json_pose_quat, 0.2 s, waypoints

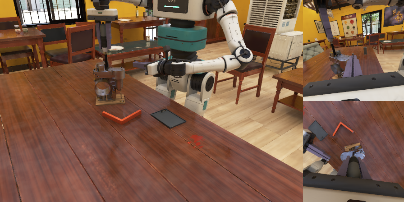R 538 -90 296, 1 0 -100, 50 -87 0, 30. L 430 9 203, -1 -99 -13, -100 1 1, 3. Base. Camera 1214 818 553, -67 -60 -44, -67 74 1
{"right": {"position": [0.538, -0.090, 0.296], "rotation": [0.001, -0.966, -0.258, -0.005], "gripper": 0.030}, "left": {"position": [0.430, 0.009, 0.203], "rotation": [0.469, 0.531, -0.531, 0.464], "gripper": 0.003}, "base": [0.000, 0.000, 0.000]}

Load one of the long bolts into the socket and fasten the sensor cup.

{"right": {"position": [0.537, -0.091, 0.293], "rotation": [0.000, -0.967, -0.256, -0.005], "gripper": 0.000}, "left": {"rotation": [0.468, 0.532, -0.532, 0.464], "gripper": 0.000}}
